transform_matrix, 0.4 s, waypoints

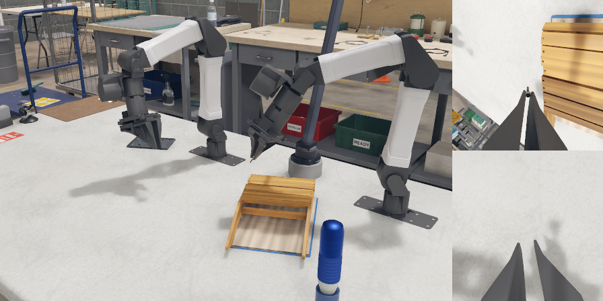R 333 -279 131, 16 37 -92, 97 12 22, 16. L 238 -12 137, 40 -38 -83, -9 89 -45, 6. Camera 1151 657 618, -71 -59 -38, -64 77 -2
right matrix: -0.194 0.967 0.164 0.333 0.922 0.123 0.366 -0.279 0.334 0.223 -0.916 0.131; gripper: 0.016
left matrix: -0.913 -0.093 0.398 0.238 -0.257 0.887 -0.383 -0.012 -0.317 -0.452 -0.834 0.137; gripper: 0.006

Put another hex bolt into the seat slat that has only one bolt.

right matrix: 0.218 0.956 0.198 0.311 0.953 -0.252 0.168 -0.410 0.211 0.152 -0.966 0.095; gripper: 0.012
left matrix: -0.987 -0.041 0.154 0.187 -0.064 0.988 -0.144 0.084 -0.147 -0.152 -0.977 0.121; gripper: 0.002
